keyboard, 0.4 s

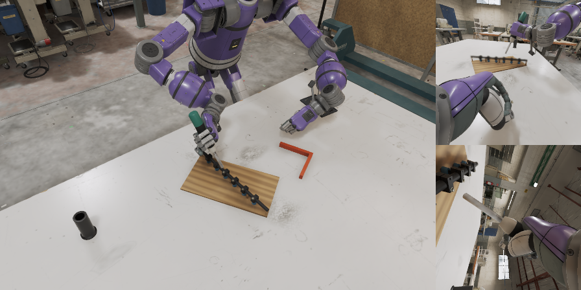R -80 673 677, -72 24 -65, 55 -37 -74, 0, tips 35 64 103, 20 37 69, 6 36 68, -10 33 62. L 264 786 924, -51 80 33, 56 1 83, 0, tips 18 -40 106, 20 -53 107, 7 -45 63, -10 -43 56. Base. Camera 1596, 0 69 72, 100 -1 0

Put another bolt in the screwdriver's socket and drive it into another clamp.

R> d29 f27 w6 i5 q2 l11 L> a30 f7 s30 i5 q12 j1
